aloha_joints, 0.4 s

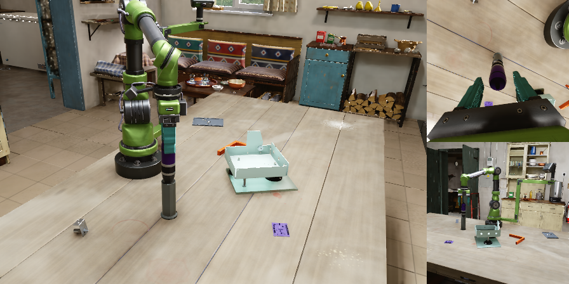R joints 51 -5 12 115 -23 82 -100, 237 -191 987, 0 -1 -100, -59 80 -1, 65. Camera 668 -895 1361, -36 84 -41, 91 41 4
[0.892, -0.079, 0.202, 2.002, -0.395, 1.438, -1.738, 0.69]

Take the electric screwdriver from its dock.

[0.881, -0.023, 0.198, 2.107, -0.338, 1.241, -1.657, 0.48]
